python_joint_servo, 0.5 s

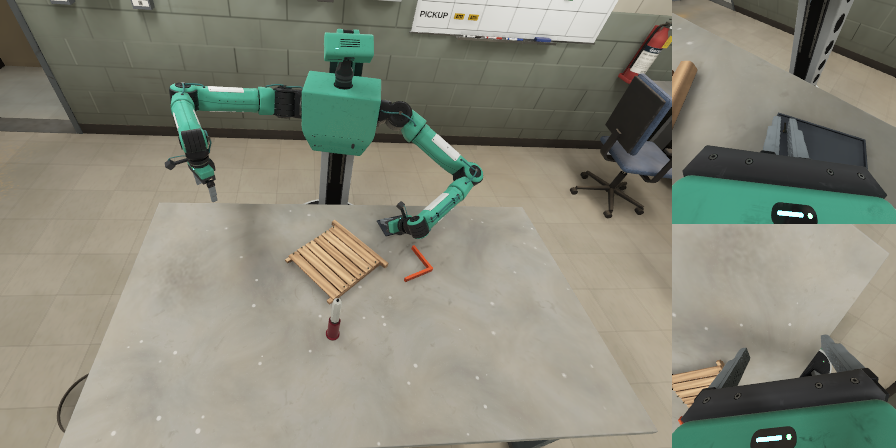R joints 110 68 -102 99 -81 96 -106, 558 -441 252, -1 0 -100, -69 -73 1, 106. L joints 41 59 -59 104 118 -93 74, 385 252 31, -63 -53 -57, -60 79 -7, 11. Torso joints 566. Base. Camera 1475 58 1127, -69 -1 -73, -10 99 8
right.servo_j([1.924, 1.180, -1.773, 1.726, -1.418, 1.674, -1.845])
right.gripper.move(0.106)
left.servo_j([0.713, 1.034, -1.038, 1.820, 2.062, -1.631, 1.284])
left.gripper.move(0.011)
torso.move(0.566)
base.move(0.000, 0.000, 0.000)

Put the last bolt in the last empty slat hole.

left.servo_j([0.725, 1.024, -1.052, 1.806, 2.073, -1.658, 1.346])
